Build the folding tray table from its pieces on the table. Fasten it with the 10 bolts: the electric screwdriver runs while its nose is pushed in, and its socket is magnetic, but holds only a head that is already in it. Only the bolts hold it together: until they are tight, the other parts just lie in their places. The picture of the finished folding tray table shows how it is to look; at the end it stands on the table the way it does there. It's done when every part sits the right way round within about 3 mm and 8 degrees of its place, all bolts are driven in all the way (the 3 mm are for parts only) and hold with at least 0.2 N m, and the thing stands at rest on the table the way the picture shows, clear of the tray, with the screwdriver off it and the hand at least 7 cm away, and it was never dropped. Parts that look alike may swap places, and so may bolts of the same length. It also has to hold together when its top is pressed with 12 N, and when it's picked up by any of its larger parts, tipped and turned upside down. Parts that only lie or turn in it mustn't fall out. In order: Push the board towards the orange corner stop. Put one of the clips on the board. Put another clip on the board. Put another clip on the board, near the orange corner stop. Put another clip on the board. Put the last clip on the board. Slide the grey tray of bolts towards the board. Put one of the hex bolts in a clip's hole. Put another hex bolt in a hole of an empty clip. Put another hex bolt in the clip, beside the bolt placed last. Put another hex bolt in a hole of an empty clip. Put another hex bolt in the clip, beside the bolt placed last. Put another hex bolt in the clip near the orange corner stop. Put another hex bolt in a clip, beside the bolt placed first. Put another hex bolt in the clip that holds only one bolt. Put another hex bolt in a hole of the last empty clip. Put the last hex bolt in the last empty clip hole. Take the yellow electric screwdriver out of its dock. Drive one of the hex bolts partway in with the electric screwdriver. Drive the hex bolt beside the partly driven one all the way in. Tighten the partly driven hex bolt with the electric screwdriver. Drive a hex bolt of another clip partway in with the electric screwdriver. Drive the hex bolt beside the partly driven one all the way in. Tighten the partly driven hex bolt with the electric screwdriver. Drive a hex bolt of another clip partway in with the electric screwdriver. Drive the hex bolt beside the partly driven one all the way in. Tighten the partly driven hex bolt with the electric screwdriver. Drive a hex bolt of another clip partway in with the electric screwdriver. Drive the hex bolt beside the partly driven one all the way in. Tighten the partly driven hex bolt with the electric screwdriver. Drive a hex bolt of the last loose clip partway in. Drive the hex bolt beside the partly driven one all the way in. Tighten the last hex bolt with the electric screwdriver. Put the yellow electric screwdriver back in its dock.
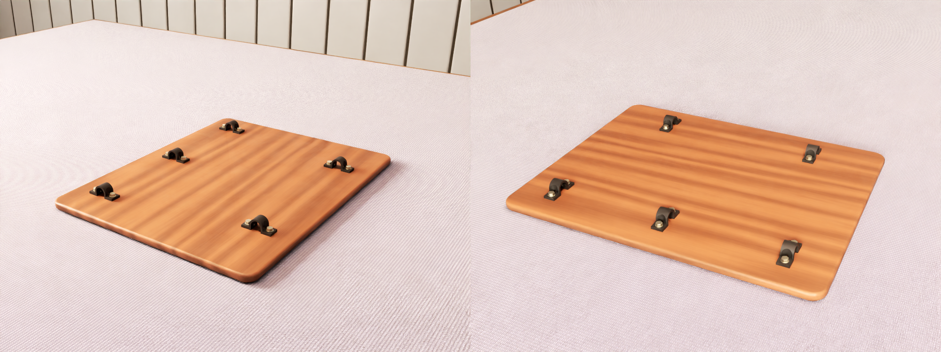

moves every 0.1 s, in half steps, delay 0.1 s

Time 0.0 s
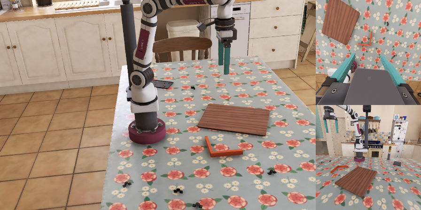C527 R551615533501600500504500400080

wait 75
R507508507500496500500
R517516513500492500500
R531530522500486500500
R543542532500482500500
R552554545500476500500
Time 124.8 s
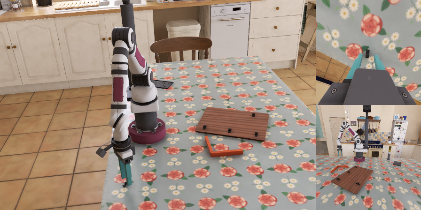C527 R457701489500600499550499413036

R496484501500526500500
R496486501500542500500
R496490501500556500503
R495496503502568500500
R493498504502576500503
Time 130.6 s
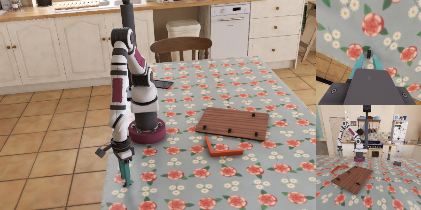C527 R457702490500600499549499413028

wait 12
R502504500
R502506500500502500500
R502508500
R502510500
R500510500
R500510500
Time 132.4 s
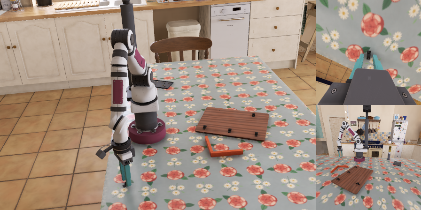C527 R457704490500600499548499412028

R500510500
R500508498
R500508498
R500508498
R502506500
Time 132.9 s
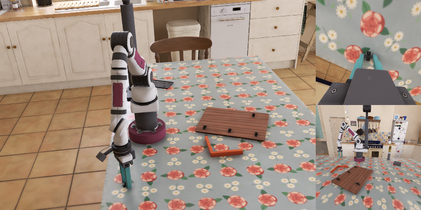C527 R457706489500600499548499412028

R500500500
hold
hold
hold
hold
hold
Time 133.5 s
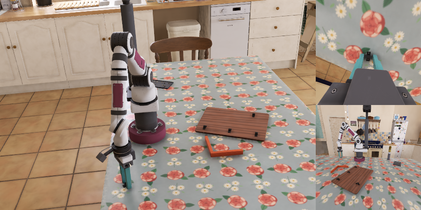C527 R457707489500600499548499412028

R500500500500500500472
hold
hold
hold
hold
hold
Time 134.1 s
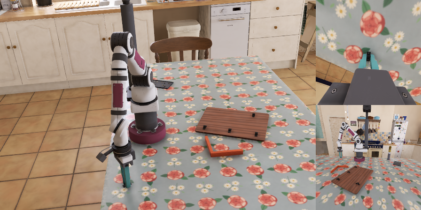C527 R457707489500600499548499412011

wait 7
R500494500
R500486500
R502476500
R508470498
R522466496500498500500
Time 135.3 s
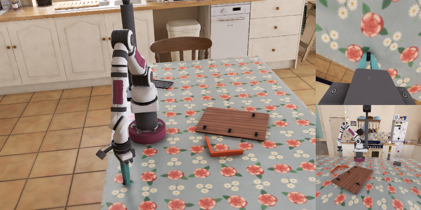C527 R457703489500600499548499412011

R537468492500496500500
R560476492500494500500
R578484490500492498500
R595488493502490498500
R605488495502488498500
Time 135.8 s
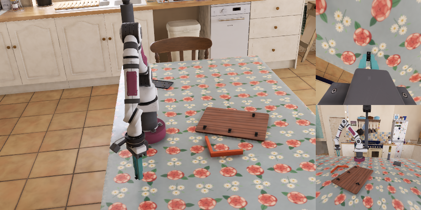C527 R474696487499600499553500415011

R613492502500488498500
R614498507499490496500
R611500514501490496500
R608498519501488496500
R602498530501488496500
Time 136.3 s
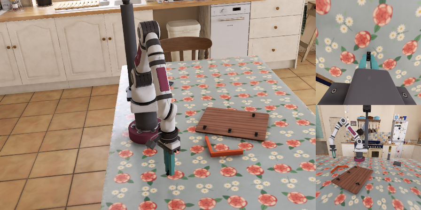C527 R500695490499600499561500421011

R598498539501490496500
R597498546502490498500
R598498549502490498500
R595498554502488498500
R587498558502488498500
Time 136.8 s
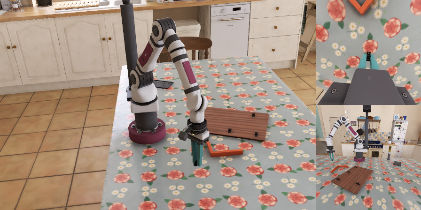C527 R528694502500600499569499428011

R582500563502490498500
R581502569501490496500
R579504576502490498500
R576504581502490498500
R571504586504488497500
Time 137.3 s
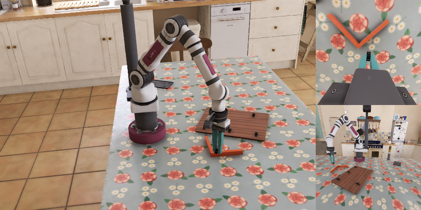C527 R547694519500600499575499434011

R565504589504488497500
R560502594502490498500
R553502601502490498500
R546504605504490499500
R538506605504490499500
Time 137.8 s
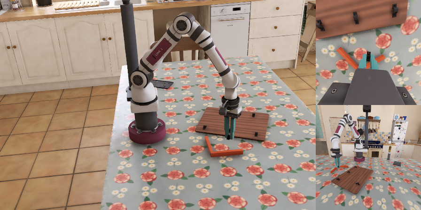C527 R563695546501600499582499442011

R531504604504490499500
R527500605504488499500
R524500605504488499500
R518502607502490500500
R507506605502490500500
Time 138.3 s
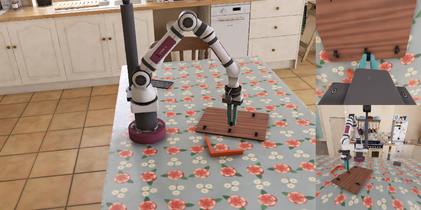C527 R569695571501600500586499450011

R499510604504490499500
R491508608504490499500
R487506609502490500500
R483506606502490500500
R482508600504490501500
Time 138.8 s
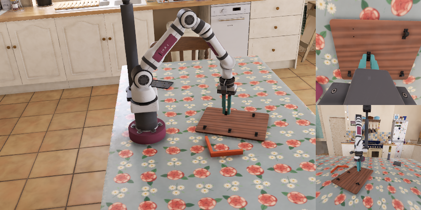C527 R568697598501600499591498458011

R480512584504492501500
R480518563502494502500
R486520542502496500500
R493520524
R496516511
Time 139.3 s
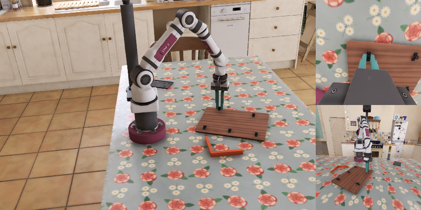C527 R563700615501600500593499463011

R498512502
hold
hold
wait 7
R500502500
hold
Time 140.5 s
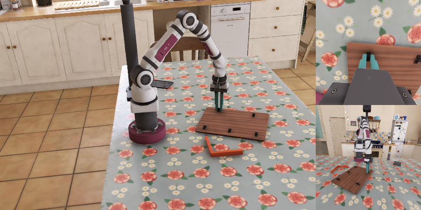C527 R563702616501600501593499463011

R500504500
hold
R500502500
R498502500
R498504500
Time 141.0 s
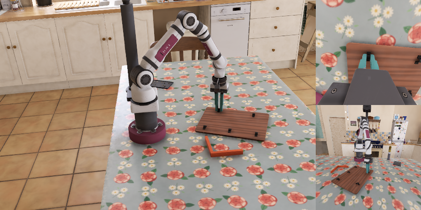C527 R563703616501600501593499463011

hold
R500502500
R500502500
R500504500
hold
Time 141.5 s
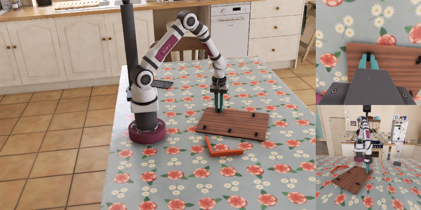C527 R562704616501600501593499463011

R500504498
hold
hold
R500502500
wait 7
R500502500500500500514
R500502500500500500509
hold
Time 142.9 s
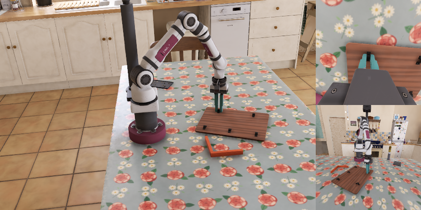C527 R562704616501600501593499463014

hold
hold
R500498500
R500494500
R500486502
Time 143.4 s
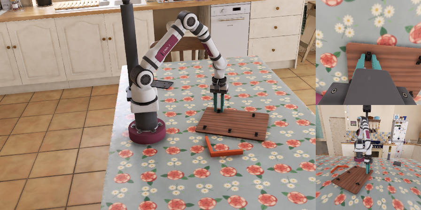C527 R562704616501600501593499463020

R498480502
R498480502
R500486500
R502492500
hold
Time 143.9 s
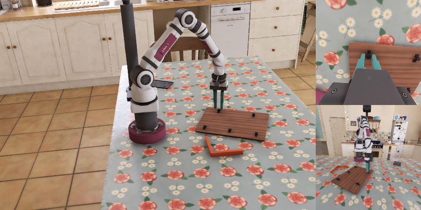C527 R562700616501600501593499463020

hold
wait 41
R498496502
R499492506500504500505
R500490520500510500500
R498488541500520500500
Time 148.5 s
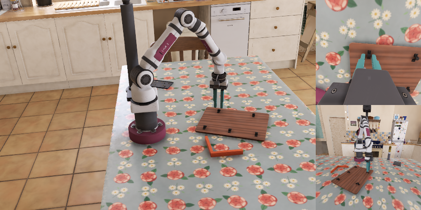C527 R562698618501600501592499460025

R495488564500530500500
R491488584500538500503
R487488595502542500500
R482488600502544502504
R473492599502546502500
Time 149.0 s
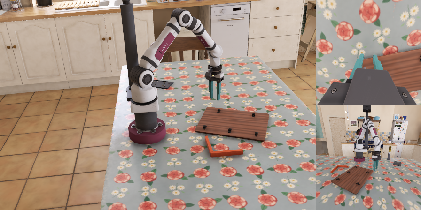C527 R560695637501600500576499435032

R465496601502546500503
R457498599502546500500
R453496597504544499503
R450496596504544501500
R448496596502542502504
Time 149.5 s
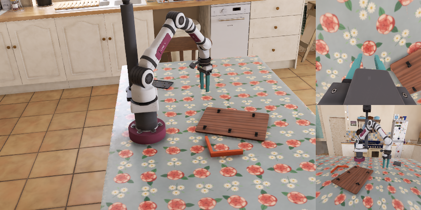C527 R548694665501600500540500408038

R445496593502542502500
R440496588502542500503
R435500581502542500500
R430504578502540502500
R425508574504540501500
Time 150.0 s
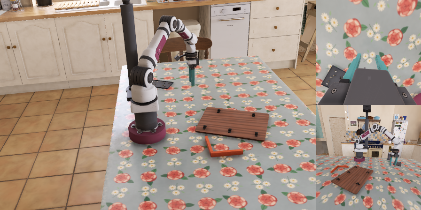C527 R531693687501600499503499400045

R423508573504540499503
R419508572502538500500
R416508568502538502500
R420508559502536502500
R428506549502530502500
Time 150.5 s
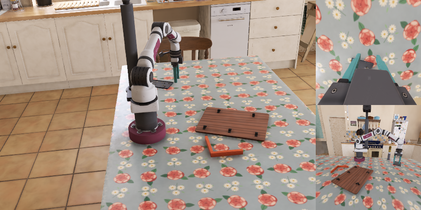C527 R512695703501600500472500404048

R442504538502522502500
R458504525502516502500
R474502513502510502500
hold
hold
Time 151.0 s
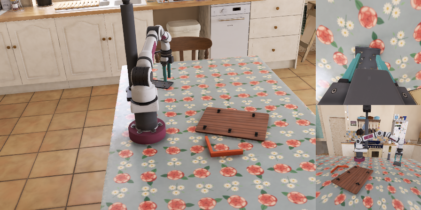C527 R500696710500600500457500410048

hold
hold
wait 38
R500504502500500500479
R500508502
R502512500500500500462
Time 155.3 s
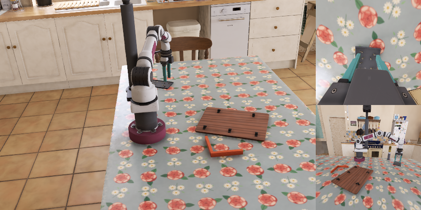C527 R501696710500600501457501410048

R502516498
R502520498500500500473
R502522498
R502518500
R502514502
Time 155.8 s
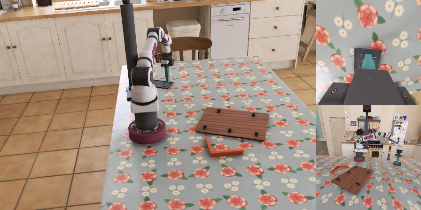C527 R501701710500600501457500410000

hold
R500502500
hold
hold
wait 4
R500504502
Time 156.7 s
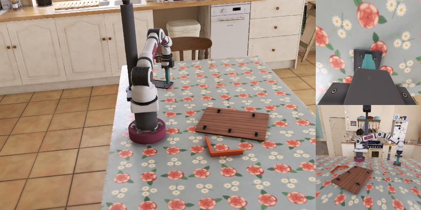C527 R501703710500600501457500410000

R500508502
R500508500
R500508500
R502508500
R502508500
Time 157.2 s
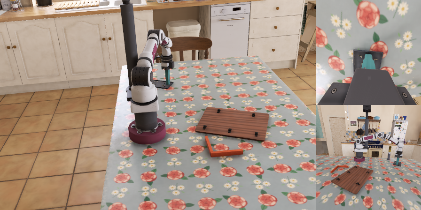C527 R501704710500600501457500410000

R500508500
R500508500
R500506500
R500500500
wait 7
R502500500
R504500497
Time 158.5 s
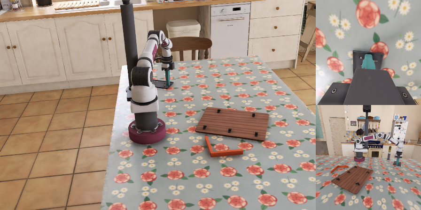C527 R501706710500600501457500410000

hold
R504498499
hold
R502500498
R502502498
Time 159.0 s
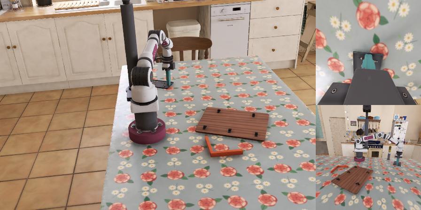C527 R502705709500600501457501410000

hold
R502500500
R504500497
R505500497
R507498496
R509498494
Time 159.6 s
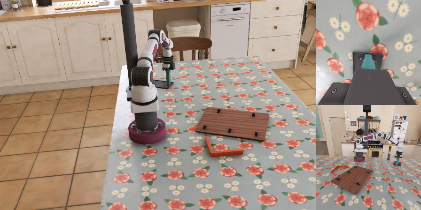C527 R503706709499600501457500410000

R511500492
R513500491
R514500489
R514500489
R516500489
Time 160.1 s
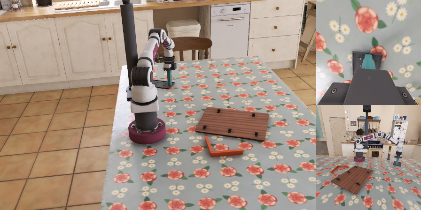C527 R504705708499600501457501410000

R516502489
R518502488
R518500486
R522498485
R523498485
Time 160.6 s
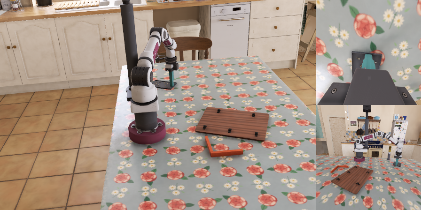C527 R507705705499600501457501410000

R523500485
R523502485
R523500485
R525500485
R525502485
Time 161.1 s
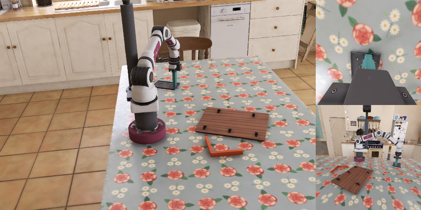C527 R512705702499600501457501410000

R527500484
R527498482
R529498482
R527500482
R529500480
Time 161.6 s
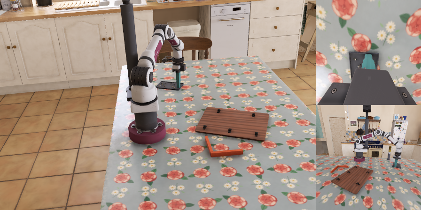C527 R517705699499600501457501410000

R531500479
R531498481
R531498481
R531498479499500496500
R528500478
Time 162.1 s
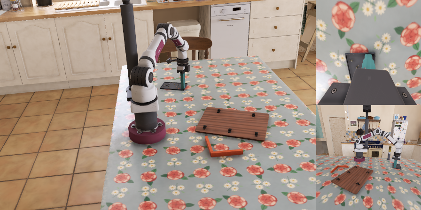C527 R524705694499600501457501410000

R528500478
R528502478
R529502480
R530502478
R532502477
